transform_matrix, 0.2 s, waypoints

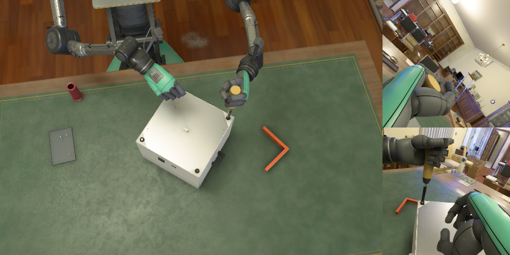R 571 169 285, 5 49 -87, 86 42 28, 3, tips 17 34 107, 18 60 108, 7 44 74, -10 40 66, -21 39 59. L 669 265 398, 25 -96 11, -96 -26 -9, 0, tips 36 -63 103, 20 -36 70, 6 -34 69, -9 -33 63, -22 -32 59. Base. Camera 1094 133 1296, -36 5 -93, 14 99 0
right matrix: -0.503 0.863 0.051 0.571 0.767 0.418 0.487 0.169 0.399 0.284 -0.872 0.285; gripper: 0.003; thumb: 0.017 0.034 0.107; index: 0.018 0.060 0.108; middle: 0.007 0.044 0.074; ring: -0.010 0.040 0.066; little: -0.021 0.039 0.059
left matrix: -0.120 -0.960 0.252 0.669 0.087 -0.263 -0.961 0.265 0.989 -0.093 0.115 0.398; gripper: 0.000; thumb: 0.036 -0.063 0.103; index: 0.020 -0.036 0.070; middle: 0.006 -0.034 0.069; ring: -0.009 -0.033 0.063; little: -0.022 -0.032 0.059
base: 0.000 0.000 0.000

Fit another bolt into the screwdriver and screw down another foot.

right matrix: -0.503 0.863 0.051 0.570 0.767 0.418 0.487 0.169 0.399 0.284 -0.872 0.286; gripper: 0.002; thumb: 0.018 0.034 0.107
left matrix: -0.118 -0.961 0.252 0.669 0.081 -0.262 -0.962 0.265 0.990 -0.093 0.109 0.397; thumb: 0.035 -0.065 0.102; index: 0.021 -0.044 0.057; middle: 0.005 -0.044 0.060; ring: -0.010 -0.042 0.056; little: -0.022 -0.042 0.049
